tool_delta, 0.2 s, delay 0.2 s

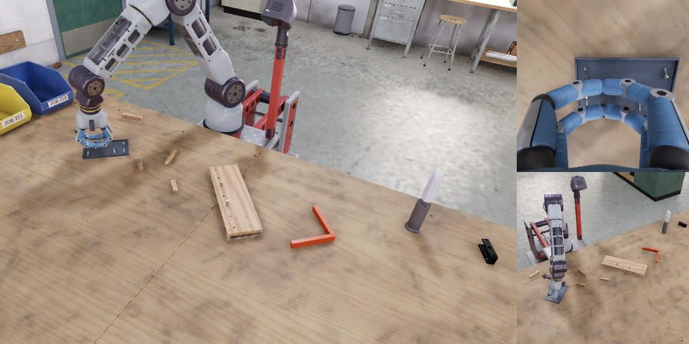R -492 734 1085, -12 98 18, 94 5 33, 0, tips 18 -6 130, 18 5 129, -18 7 130, -18 -6 130. Base. Camera 764, 5 59 80, 100 -9 0

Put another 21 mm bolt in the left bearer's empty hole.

R500520484496510514500t500504498i500494497m500493496r500507496
